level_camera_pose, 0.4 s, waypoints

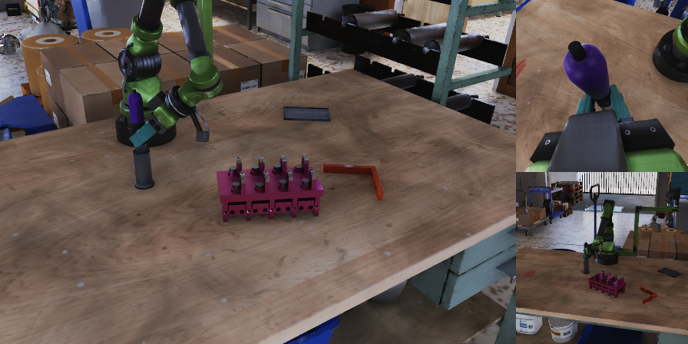R -256 501 1038, -72 68 16, 22 0 97, 31. Camera 631, 1 49 87, 100 -2 0
R436625510428568516522500597031

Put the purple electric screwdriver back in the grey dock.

R436627510428568516522500597000
